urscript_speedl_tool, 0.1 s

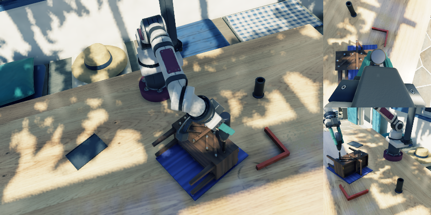R 90 695 521, 46 85 26, 50 0 -87, 32. Camera 947, -11 74 66, 99 14 0

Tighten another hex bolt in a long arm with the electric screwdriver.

speedl(in_tool([-0.041, -0.002, -0.059, 0.00, 0.00, 0.00]), a=5)
rq_move(255)
